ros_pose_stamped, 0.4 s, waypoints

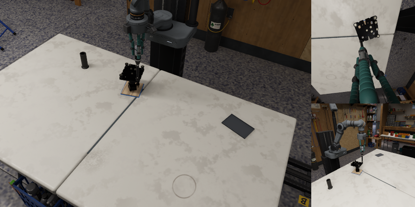R 542 90 302, 0 1 -100, -79 -62 -1, 32. Base. Camera 1547 648 1098, -65 -29 -71, -44 90 4
pose: {position: {x: 0.5417, y: 0.0899, z: 0.3023}, orientation: {x: -0.899, y: 0.437, z: 0.002, w: 0.005}}
gripper: {position: 0.0324}
base: {forward: 0.0000, left: 0.0000, turn_left: 0.000}

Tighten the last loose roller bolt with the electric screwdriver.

pose: {position: {x: 0.5412, y: 0.0891, z: 0.2993}, orientation: {x: -0.900, y: 0.436, z: 0.001, w: 0.001}}
gripper: {position: 0.0000}
base: {forward: 0.0000, left: -0.0001, turn_left: 0.000}
